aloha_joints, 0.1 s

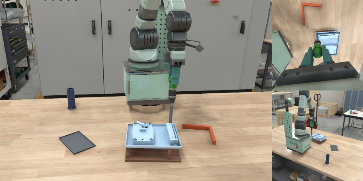R joints -18 15 -7 127 2 39 99, 352 38 270, 0 -2 -100, 100 0 0, 31. Camera 1257 -218 573, -93 11 -35, 11 99 1
[-0.318, 0.263, -0.131, 2.210, 0.027, 0.683, 1.735, 0.33]

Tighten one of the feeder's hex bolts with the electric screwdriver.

[-0.319, 0.266, -0.132, 2.213, 0.023, 0.677, 1.739, 0.00]
